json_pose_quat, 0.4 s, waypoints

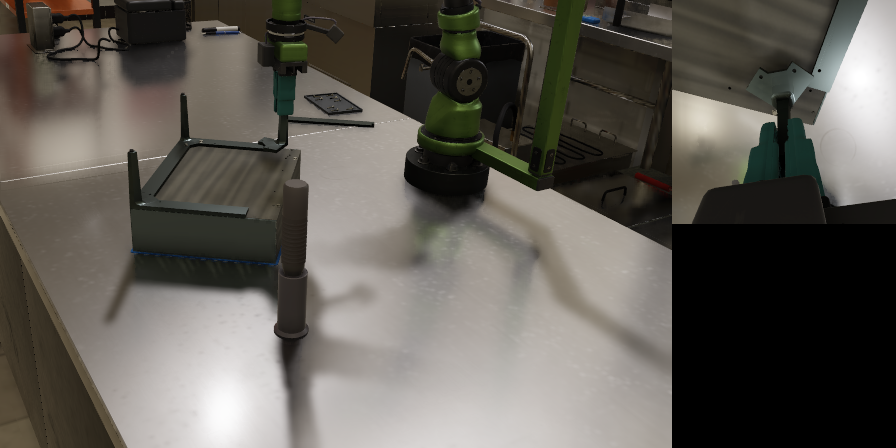R 343 -67 175, 0 -1 -100, -16 -99 0, 8. Camera 977 1098 604, -49 -75 -44, -85 52 5
{"arm": {"position": [0.343, -0.067, 0.175], "rotation": [0.002, 0.997, -0.080, 0.002], "gripper": 0.008}}

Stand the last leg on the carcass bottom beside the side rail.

{"arm": {"position": [0.307, -0.084, 0.168], "rotation": [0.002, 0.999, 0.049, -0.003], "gripper": 0.000}}
